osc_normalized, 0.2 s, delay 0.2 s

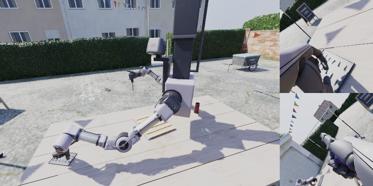R 537 -299 344, -17 99 0, 99 17 1, 0, tips 65 95 80, 21 37 70, 5 33 66, -11 32 64, -28 44 73. L 632 540 44, 1 -1 -100, -97 23 -1, 5, tips 16 -32 108, 22 -61 109, 5 -44 74, -11 -40 66, -27 -37 59. Base. Camera -44 898 734, 34 -85 -41, -93 -35 -5

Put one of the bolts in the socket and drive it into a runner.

[0.000, 0.000, 0.000, 0.000, 0.000, 0.000, 1.00, 0.000, 0.000, 0.000, 0.000, 0.000, 0.000, 0.000, 0.000, 0.000, 0.000, 0.000, 0.000, 0.000, 0.000, 0.000, -0.024, -0.023, -0.027, 0.001, 0.001, 0.214, 0.87, 0.000, 0.000, 0.000, 0.000, 0.000, 0.000, 0.000, 0.000, 0.000, 0.000, 0.000, 0.000, 0.000, 0.000, 0.000, 0.000, 0.000, 0.000]
